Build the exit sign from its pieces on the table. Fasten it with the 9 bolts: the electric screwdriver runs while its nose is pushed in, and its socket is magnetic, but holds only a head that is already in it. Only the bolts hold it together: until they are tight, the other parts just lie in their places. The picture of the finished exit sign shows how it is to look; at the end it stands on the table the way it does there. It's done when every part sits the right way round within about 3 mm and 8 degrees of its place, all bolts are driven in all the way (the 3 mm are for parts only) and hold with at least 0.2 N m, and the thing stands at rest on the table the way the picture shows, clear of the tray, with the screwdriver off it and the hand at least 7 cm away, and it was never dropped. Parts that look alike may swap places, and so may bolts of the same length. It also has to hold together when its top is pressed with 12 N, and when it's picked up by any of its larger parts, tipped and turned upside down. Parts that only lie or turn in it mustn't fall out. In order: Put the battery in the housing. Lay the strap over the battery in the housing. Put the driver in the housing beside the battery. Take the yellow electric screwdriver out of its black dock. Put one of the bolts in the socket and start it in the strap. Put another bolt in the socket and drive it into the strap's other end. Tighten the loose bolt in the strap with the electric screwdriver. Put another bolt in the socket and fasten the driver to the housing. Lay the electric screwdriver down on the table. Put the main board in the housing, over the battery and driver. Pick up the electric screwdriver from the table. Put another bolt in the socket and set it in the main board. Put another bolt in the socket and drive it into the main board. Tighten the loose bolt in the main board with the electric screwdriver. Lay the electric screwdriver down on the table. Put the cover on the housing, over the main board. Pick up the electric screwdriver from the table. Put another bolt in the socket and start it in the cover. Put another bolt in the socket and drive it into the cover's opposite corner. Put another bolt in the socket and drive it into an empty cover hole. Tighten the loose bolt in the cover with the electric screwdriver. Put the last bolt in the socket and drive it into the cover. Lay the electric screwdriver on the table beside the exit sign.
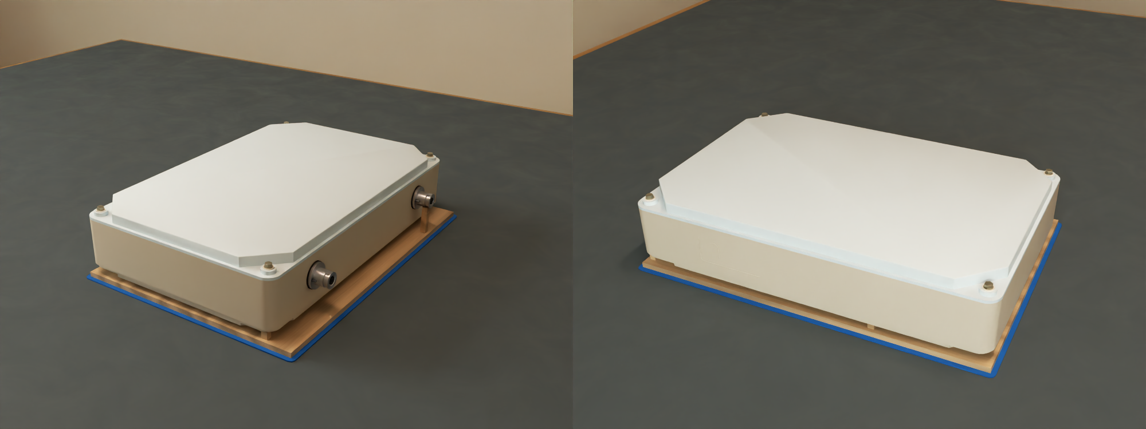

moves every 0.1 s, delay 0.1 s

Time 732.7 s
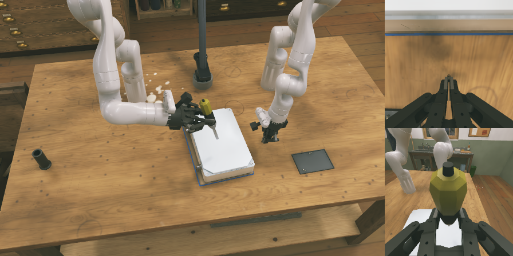C552 R516708421591535522524498403032e430621453 L578772441488599499478498598002e604622475

R542515515 L502499499497501518500
R544516517 L502497499497501518500
R547517517 L502497499497501519500
R548516515 L502497498496501519500
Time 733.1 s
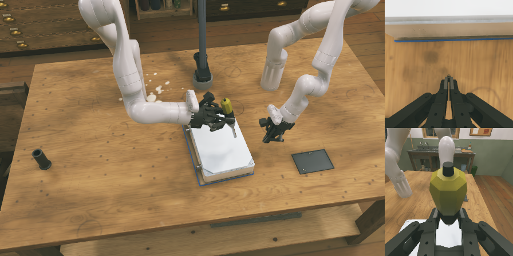C552 R534714427591535522524498403032e438623449 L579771441465594496481497598002e633628477

R549516516 L502497498496501520500e575543516
R548516517 L502497498496501520500
R543516516 L502497498496501520500
R537514513500501499500 L502497499496501519500
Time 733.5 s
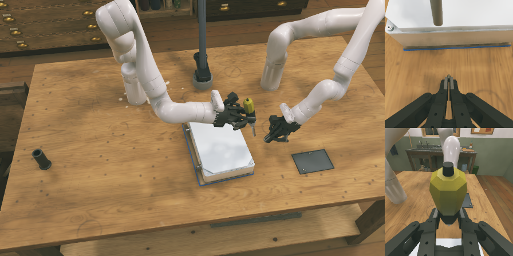C552 R555722434591535522524498403032e449629444 L580770440441581492483497599002e662644483

R525512508 L503497499496501519500
R515511506 L503497498496501519500
R507508501 L503498498496501517500
R503506500 L502498499497501514500
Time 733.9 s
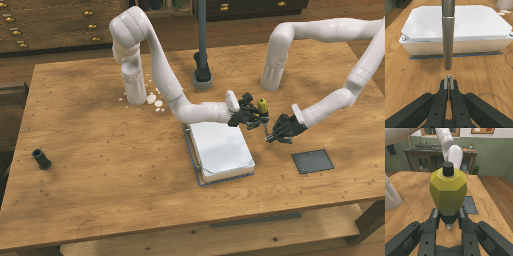C552 R567727438591535521524498403032e457633441 L581768439422562489485499599002e685667493

R501502499500500500500 L502499499498501511500
R499502500 L501499500498500508500
L500499500499500505500
hold
